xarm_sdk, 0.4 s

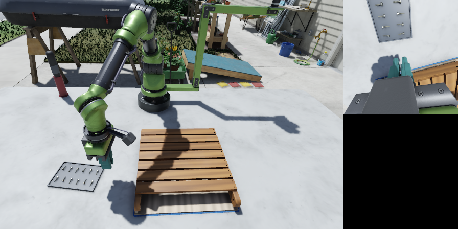R 454 -140 78, -4 1 -100, -99 11 4, 8. Camera 838 10 551, -80 8 -60, 7 100 5
arm.set_servo_cartesian([453.8, -139.8, 78.0, 177.8, 0.2, -96.4])
arm.set_gripper_position(72)

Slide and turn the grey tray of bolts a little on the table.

arm.set_servo_cartesian([410.7, -223.5, 54.2, 179.5, 0.4, -99.0])
arm.set_gripper_position(81)
